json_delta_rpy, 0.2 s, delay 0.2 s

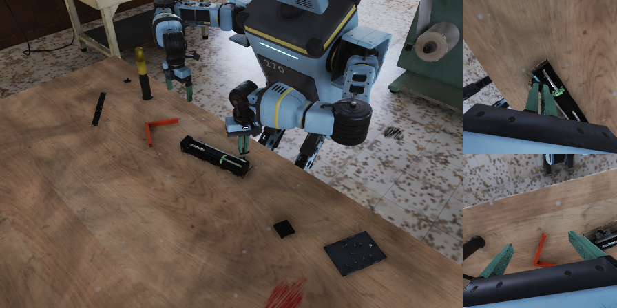R 400 -288 124, 0 0 -100, 0 100 0, 110. L 445 95 102, 0 1 -100, 81 -59 -1, 7. Base. Camera 1092 660 879, -53 -50 -68, -70 72 1

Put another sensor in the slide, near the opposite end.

{"left": {"position": {"x": 3.9, "y": -43.0, "z": -1.6}, "rotation": {"roll": 0.1, "pitch": 0.1, "yaw": -9.6}, "grip": 0.00}}
